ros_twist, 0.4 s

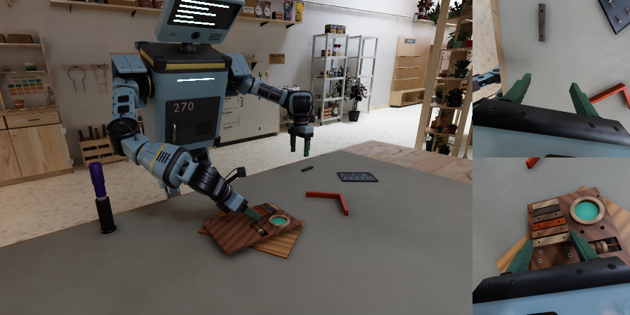R 597 -58 38, 5 71 -70, 100 -7 0, 71. L 426 341 122, 0 0 -100, 100 -8 0, 74. Base. Camera 1213 -500 472, -80 51 -31, 55 83 -3

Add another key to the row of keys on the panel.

right_twist: {linear: {x: 0.000, y: 0.002, z: -0.001}, angular: {x: 0.00, y: 0.01, z: 0.00}}
right_gripper: {position: 0.086}
left_twist: {linear: {x: 0.000, y: 0.000, z: 0.000}, angular: {x: 0.00, y: 0.00, z: 0.00}}
left_gripper: {position: 0.074}
cmd_vel: {linear: {x: 0.000, y: 0.000}, angular: {z: 0.000}}
